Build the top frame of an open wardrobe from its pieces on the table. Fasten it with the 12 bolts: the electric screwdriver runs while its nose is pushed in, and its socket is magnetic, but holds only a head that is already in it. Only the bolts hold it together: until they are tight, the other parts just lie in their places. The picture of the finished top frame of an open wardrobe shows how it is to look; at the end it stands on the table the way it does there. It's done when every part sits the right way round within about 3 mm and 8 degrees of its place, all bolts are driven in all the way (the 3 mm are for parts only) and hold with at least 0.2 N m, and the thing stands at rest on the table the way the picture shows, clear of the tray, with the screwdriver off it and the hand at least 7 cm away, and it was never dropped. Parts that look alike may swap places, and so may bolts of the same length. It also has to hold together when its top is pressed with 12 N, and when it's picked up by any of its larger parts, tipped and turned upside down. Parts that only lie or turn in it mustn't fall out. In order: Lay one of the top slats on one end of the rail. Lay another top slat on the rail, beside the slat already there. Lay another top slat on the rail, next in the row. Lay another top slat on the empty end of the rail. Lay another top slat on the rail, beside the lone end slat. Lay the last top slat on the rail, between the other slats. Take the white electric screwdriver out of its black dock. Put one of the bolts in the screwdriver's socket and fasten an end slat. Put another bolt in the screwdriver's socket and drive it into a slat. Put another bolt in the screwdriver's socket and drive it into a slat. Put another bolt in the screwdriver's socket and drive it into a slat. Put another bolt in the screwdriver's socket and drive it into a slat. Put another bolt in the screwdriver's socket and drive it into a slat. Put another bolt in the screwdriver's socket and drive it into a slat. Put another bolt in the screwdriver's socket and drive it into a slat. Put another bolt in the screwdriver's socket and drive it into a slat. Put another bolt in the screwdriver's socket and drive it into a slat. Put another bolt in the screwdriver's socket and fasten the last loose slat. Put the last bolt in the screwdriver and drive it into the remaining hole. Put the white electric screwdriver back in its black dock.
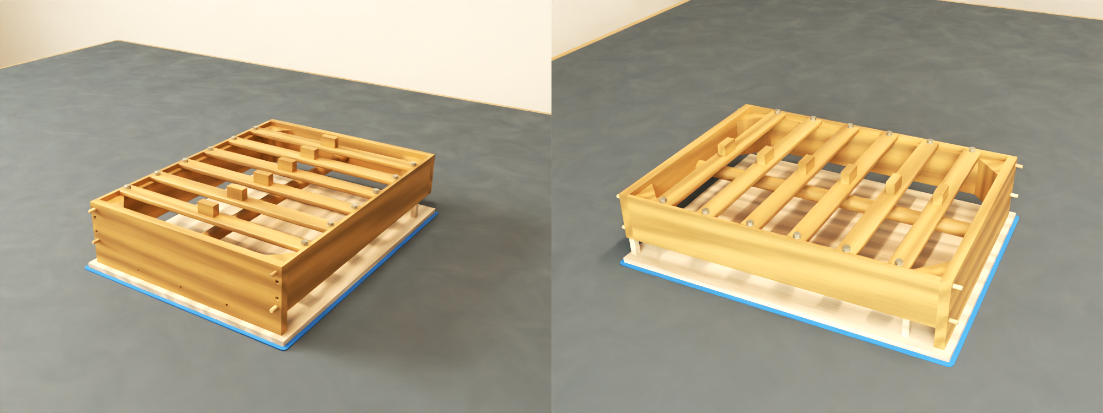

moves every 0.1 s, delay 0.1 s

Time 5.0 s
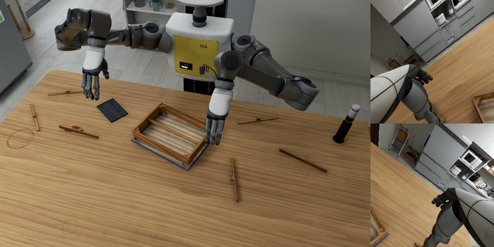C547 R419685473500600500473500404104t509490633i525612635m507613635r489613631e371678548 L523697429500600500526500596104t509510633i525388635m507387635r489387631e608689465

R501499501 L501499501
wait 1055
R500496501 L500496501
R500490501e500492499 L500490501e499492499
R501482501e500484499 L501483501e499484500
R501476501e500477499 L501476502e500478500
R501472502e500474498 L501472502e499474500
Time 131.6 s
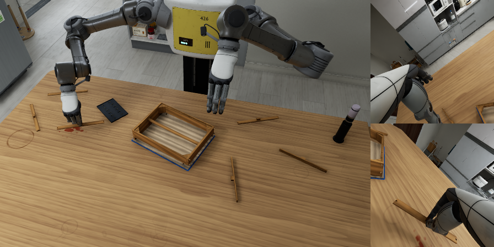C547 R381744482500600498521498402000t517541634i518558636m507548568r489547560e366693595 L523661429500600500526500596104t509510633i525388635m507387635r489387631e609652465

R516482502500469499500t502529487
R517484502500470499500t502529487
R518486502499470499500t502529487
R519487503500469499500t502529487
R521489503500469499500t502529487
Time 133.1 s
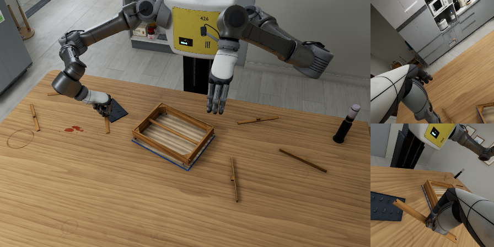C547 R413734485504600500597496525000t517541634i518558636m507548568r489547560e369693561 L523661429500600500526500596104t509510633i525388635m507387635r489387631e609652465

R526499501501469500500t502529487e510490463
R526499501501470500500t502529487e508478463
R524499502501470500500t502529487e509471464
R524499504501470499500t502529487e511471465
R525499504501470499500t502529487e513471465
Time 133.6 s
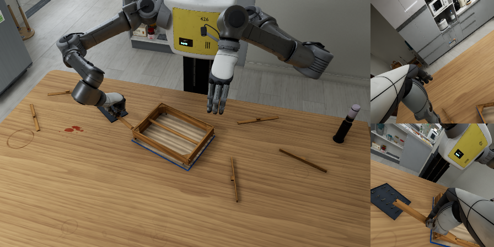C547 R425735486503600503569496572000t517541634i518558636m507548568r489547560e373686544 L523660429500600500526500596104t509510633i525388635m507387635r489387631e609652465

R525500503500470500500t502529487e516472464
R525500503500470500500t502529487e519472464
R525499503500470500500t502529487e521471464
R524500503501471500500t502529487e524471464 Le499502500
R524500502501471500500t502529487e527474466
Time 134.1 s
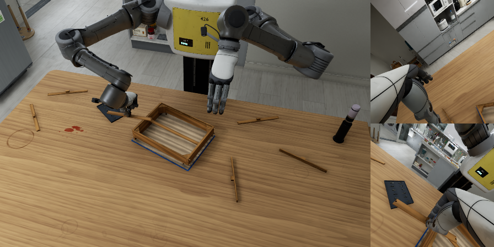C547 R438736487501600505522495597000t517541634i518558636m507548568r489547560e381671526 L523661429500600500526500596104t509510633i525388635m507387635r489387631e609652465

R524498502501470500500t502529487e530474467
R525500504500470500500t502529487e533473468 L500500502e498503499
R525501504500470500500t502529487e534476471
R524500503500471500500t502529487e535479473 Le497505499
R524498502500470500500t502529487e535482475
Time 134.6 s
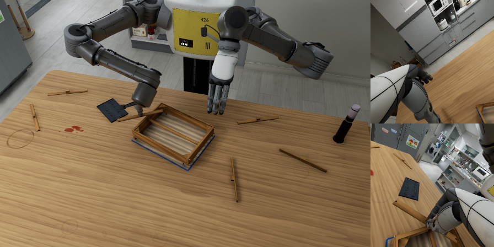C547 R450736488498600506469494595000t517541634i518558636m507548568r489547560e396657510 L524661429500600500526500596104t509510633i525388635m507387635r489387631e609652465

R524498504500470500500t502529487e536481477
R523501505501470500500t502529487
R520500503500471500500t502528487e530492484
R516503503500474500500t502528487e530488486
R512508503500484500500t502528487
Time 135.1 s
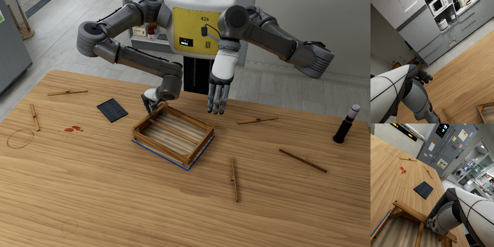C547 R462736489495600505425493566000t517541634i518558636m507548568r489547560e413650500 L524661429500600500526500596104t509510633i525388635m507387635r489387631e609651465

R509510503500494500500t502528487
R504507501t502528488
Rt502528488
Rt502528488
R500499502t502528488
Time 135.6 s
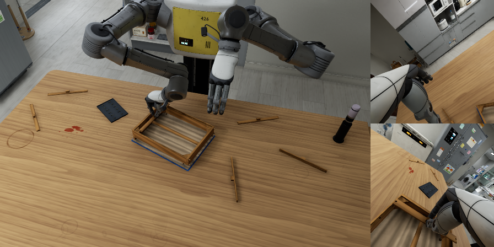C547 R465740490494600505419492559000t517541634i518558636m507548568r489547560e419649497 L524661429500600500526500596104t509510633i525388635m507387635r489387631e609651465

Rt502528487
Rt502529487
Rt502528488
Rt502528488
Rt502528488
Rt502528487
Rt502528487
R499499501500499500500t502528488
Rt502528488
Rt501528488
